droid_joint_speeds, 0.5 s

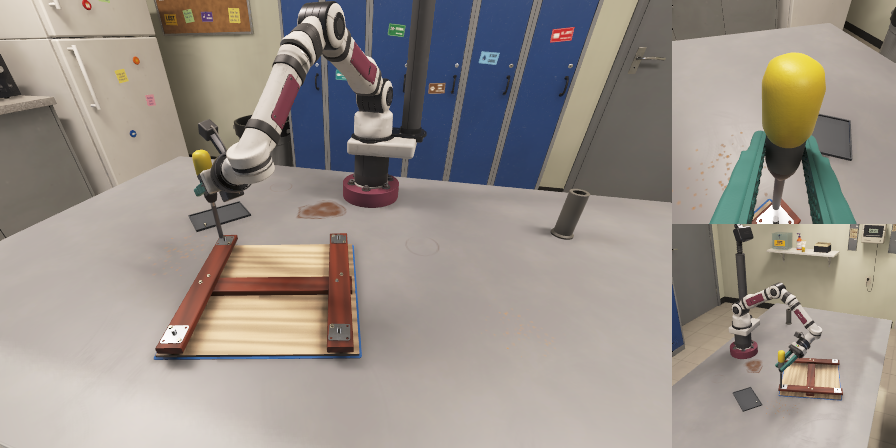R joints 11 54 79 -88 100 -75, 369 -281 158, -44 -76 -47, -87 50 0, 29. Camera 867 158 434, -81 -26 -52, -29 96 -2

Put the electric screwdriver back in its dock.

[-0.02, -0.09, 0.02, 0.02, 0.05, -0.05, 1.00]
